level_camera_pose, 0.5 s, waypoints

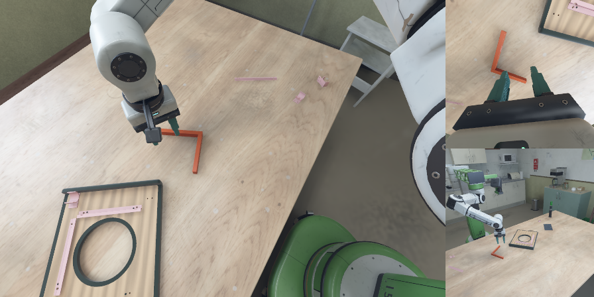R -143 415 250, 0 100 0, -87 -1 -49, 45. Base. Head -57 63. Camera 538, 0 89 45, 100 0 0
R464604312500600500413499451045 B500500500 E500500

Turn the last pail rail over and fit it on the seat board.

R485604338500600499402500519045
